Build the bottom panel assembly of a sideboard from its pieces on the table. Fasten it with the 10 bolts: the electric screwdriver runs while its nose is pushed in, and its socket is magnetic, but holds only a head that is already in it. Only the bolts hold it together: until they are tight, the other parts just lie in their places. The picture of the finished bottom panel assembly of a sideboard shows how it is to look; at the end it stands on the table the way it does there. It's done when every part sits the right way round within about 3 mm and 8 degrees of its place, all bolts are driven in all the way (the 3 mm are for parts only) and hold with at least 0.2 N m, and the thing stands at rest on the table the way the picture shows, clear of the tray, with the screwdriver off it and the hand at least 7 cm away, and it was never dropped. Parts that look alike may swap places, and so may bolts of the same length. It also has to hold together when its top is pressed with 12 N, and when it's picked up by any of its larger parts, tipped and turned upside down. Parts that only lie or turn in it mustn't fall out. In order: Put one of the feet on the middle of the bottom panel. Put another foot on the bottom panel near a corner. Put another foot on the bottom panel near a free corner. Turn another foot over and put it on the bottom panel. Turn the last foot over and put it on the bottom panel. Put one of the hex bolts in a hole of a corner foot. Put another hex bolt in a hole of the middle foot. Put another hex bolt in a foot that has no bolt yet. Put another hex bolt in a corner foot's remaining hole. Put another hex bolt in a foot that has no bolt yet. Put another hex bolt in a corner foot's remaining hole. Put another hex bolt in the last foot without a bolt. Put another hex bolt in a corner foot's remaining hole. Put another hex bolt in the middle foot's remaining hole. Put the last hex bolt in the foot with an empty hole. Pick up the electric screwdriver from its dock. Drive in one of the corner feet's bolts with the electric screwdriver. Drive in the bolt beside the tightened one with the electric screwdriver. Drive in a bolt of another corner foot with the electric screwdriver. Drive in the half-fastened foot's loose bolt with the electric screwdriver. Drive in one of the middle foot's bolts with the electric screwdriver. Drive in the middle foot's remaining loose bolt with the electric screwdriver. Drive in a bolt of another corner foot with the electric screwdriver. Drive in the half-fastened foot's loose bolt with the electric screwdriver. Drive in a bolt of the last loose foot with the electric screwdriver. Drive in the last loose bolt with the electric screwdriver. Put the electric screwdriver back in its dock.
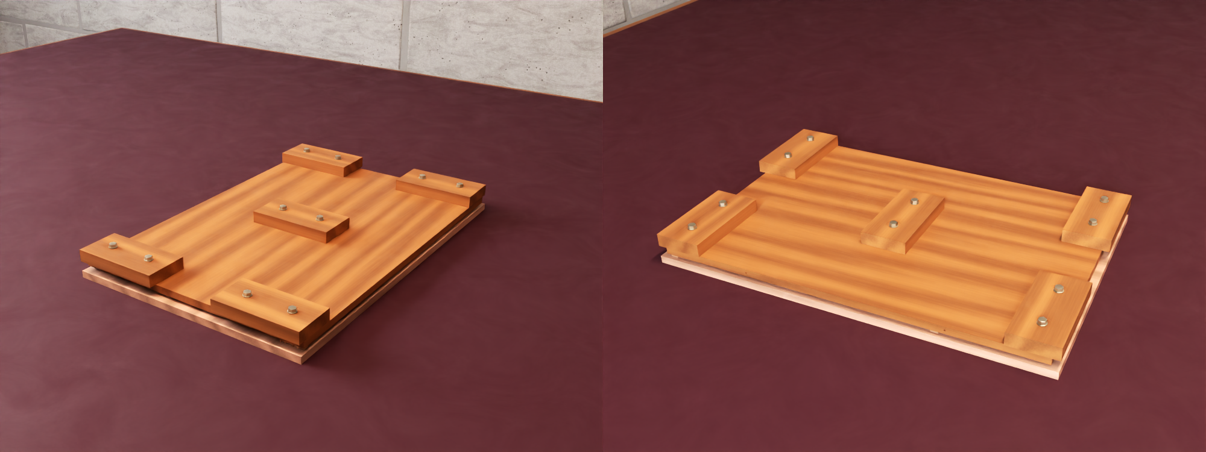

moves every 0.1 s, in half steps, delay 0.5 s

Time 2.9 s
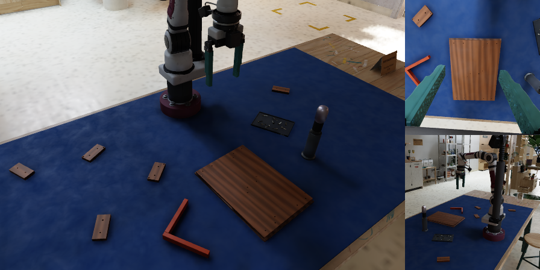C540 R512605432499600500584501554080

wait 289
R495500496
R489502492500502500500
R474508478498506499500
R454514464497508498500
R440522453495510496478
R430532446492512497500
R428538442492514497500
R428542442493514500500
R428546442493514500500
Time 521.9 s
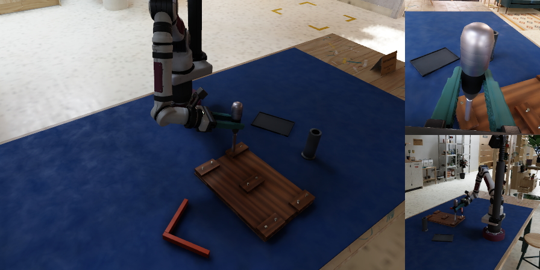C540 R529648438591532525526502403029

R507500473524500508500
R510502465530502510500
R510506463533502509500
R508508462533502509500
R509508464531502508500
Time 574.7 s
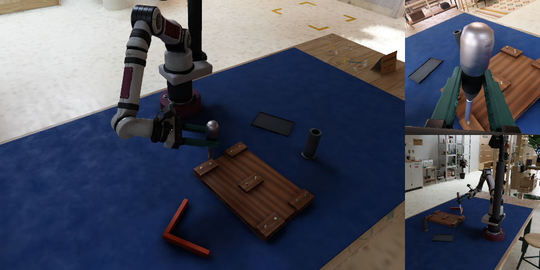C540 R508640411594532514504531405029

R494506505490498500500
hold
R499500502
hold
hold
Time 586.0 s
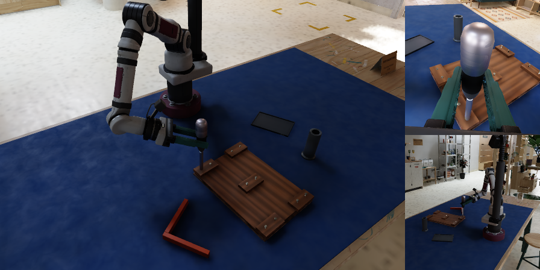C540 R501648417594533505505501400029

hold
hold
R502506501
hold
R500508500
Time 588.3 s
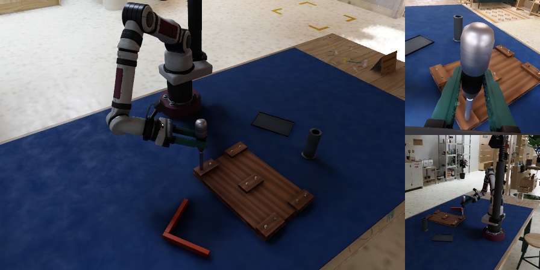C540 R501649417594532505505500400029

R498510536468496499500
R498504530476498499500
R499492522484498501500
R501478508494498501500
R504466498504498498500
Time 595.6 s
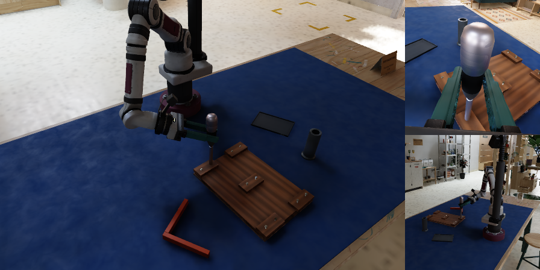C540 R509648423594533505505501400029

hold
hold
hold
hold
hold
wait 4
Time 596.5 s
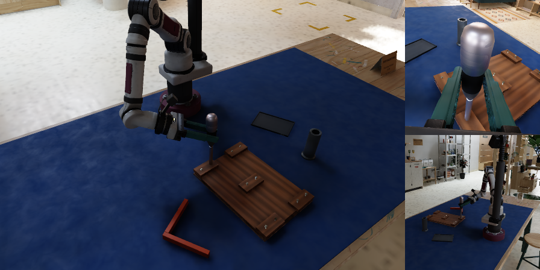C540 R509648423594533505505501400029

hold
hold
hold
hold
hold
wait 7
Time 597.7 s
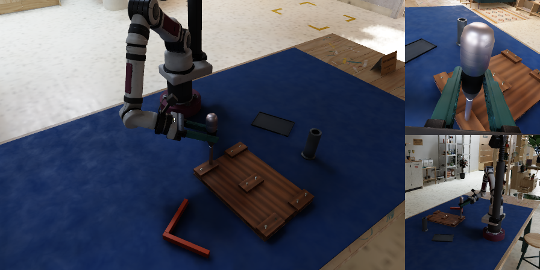C540 R509648423594533505505501400029

hold
hold
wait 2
R501502498502500501500
R500500493507500500500
R503500482516500502500
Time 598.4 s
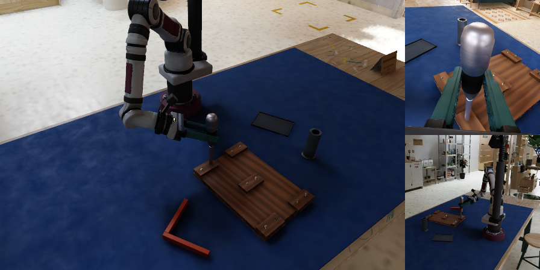C540 R509648423594533505505501400029

R503500472526500502500
R503502465533500502500
R501506461534502500500
R502508460534502500500
R503508462532504501500
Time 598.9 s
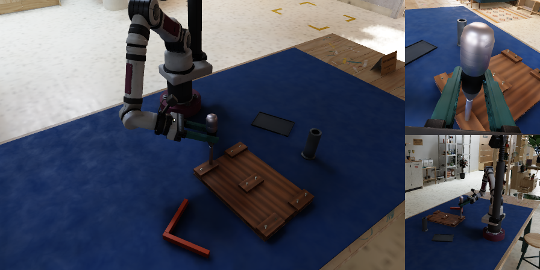C540 R509648422594532506505505400029

R502500470524504501500
R503488480516504499500
R511478485503504500500
R521466488493506500500
R538462486483510500500
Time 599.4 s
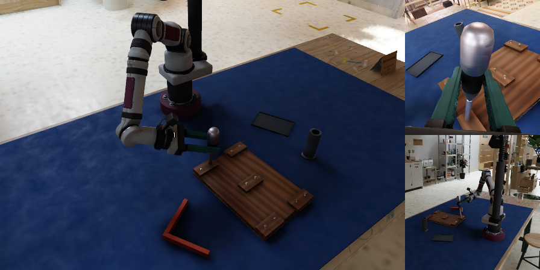C540 R509649414593531517506532406029

R553464482473512500500
R564470477467514501500
R567476477467514501500
R565482476467516501500
R562488476468516504500
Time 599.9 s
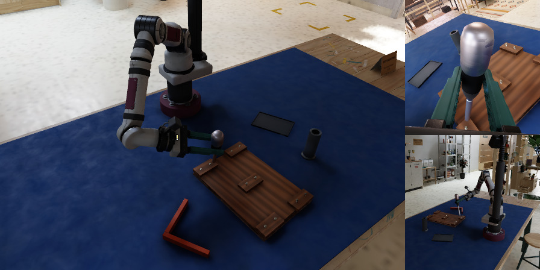C540 R513644408594530515502540408029

R551494481473512503500
R535500489482508501500
R519502494490506500500
R507500498
hold
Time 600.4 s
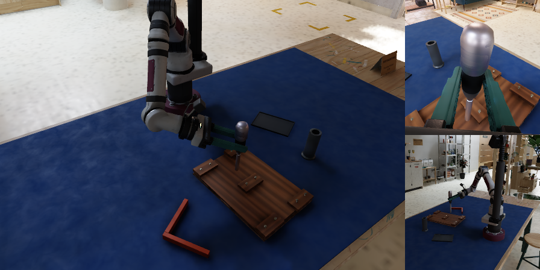C540 R529638402594533495490513401029

hold
hold
hold
hold
hold
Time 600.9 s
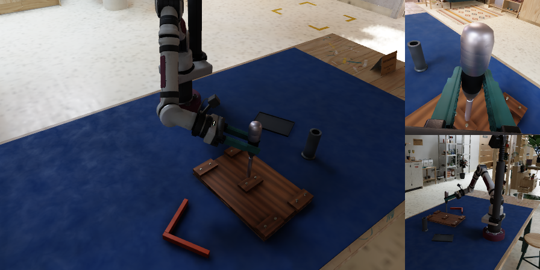C540 R536638400593533485484501401029

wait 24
R500506500499500502500
R500518500
R499526502
R499530502
R500526500
R500516500
R500508500
R498506499
R500506500
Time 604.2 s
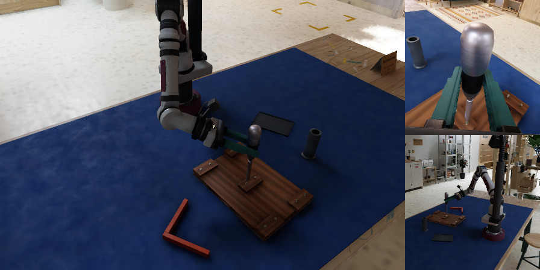C540 R536642400593533485484501401029

R500508500
R500508500
R500510500
R500510500
hold
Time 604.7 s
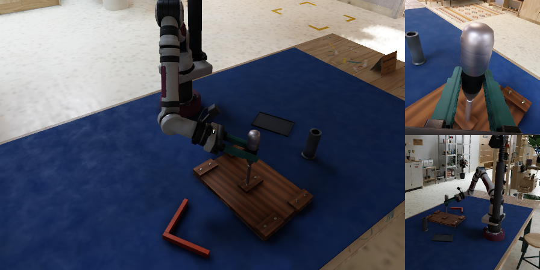C540 R536646400593533485484501401029

hold
hold
hold
hold
hold
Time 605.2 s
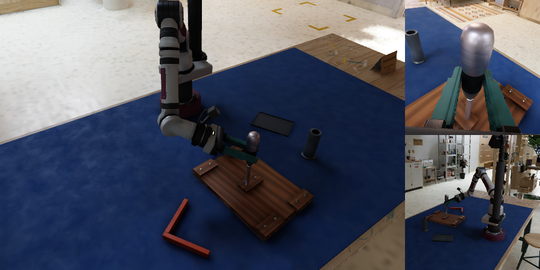C540 R536647400593533485484501401029

R502508501
hold
hold
hold
R500506500
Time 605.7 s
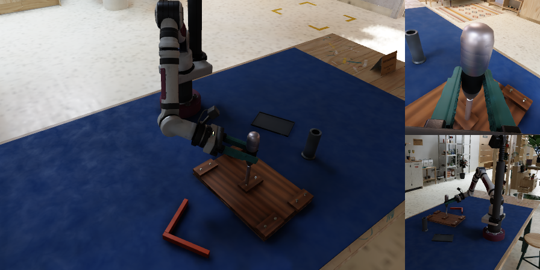C540 R535647400593533485484501401029

hold
hold
hold
R502506501
hold
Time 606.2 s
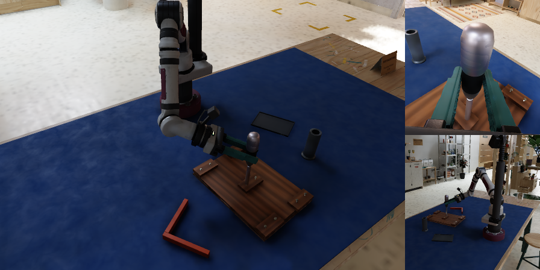C540 R536647400593533485484501401029

hold
hold
hold
R500508500
hold
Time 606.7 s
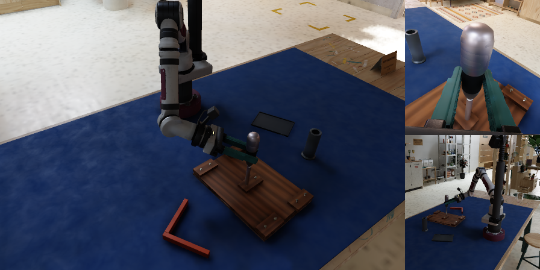C540 R535647400593533485484501401029

hold
hold
R502506501
hold
hold
